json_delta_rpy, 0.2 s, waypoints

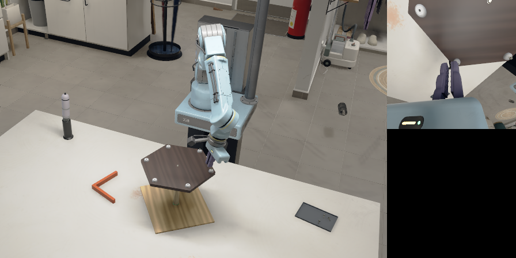R 597 202 257, 9 -18 -98, -70 -72 6, 6. Base. Camera 1850 564 1266, -79 -27 -56, -36 93 6

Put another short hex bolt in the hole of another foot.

{"arm": {"position": {"x": 44.6, "y": -21.1, "z": -1.8}, "rotation": {"roll": 4.8, "pitch": 5.7, "yaw": -1.3}, "grip": 0.00}}
